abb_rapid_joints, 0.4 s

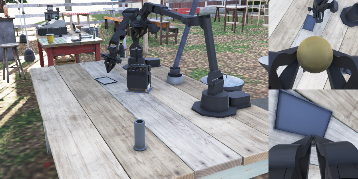R joints 43 7 116 -16 54 21, 354 -260 57, 20 -13 -97, 49 -85 21, 4. L joints 67 14 63 0 74 0, 259 -11 296, 18 -45 -87, -92 -39 1, 35. Camera 897 1484 525, -36 -88 -31, -92 39 -2
T_ROB_R: MoveAbsJ [43.0,6.7,116.4,-16.4,54.4,21.5], vmax, fine, tool0;
T_ROB_R: g_MoveTo 3.8;
T_ROB_L: MoveAbsJ [67.5,13.7,63.1,0.2,73.9,0.5], vmax, fine, tool0;
T_ROB_L: g_MoveTo 35.4;

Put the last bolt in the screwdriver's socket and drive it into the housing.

T_ROB_R: MoveAbsJ [55.8,3.2,119.9,-33.0,55.6,6.8], vmax, fine, tool0;
T_ROB_R: g_MoveTo 0.0;
T_ROB_L: g_MoveTo 25.1;
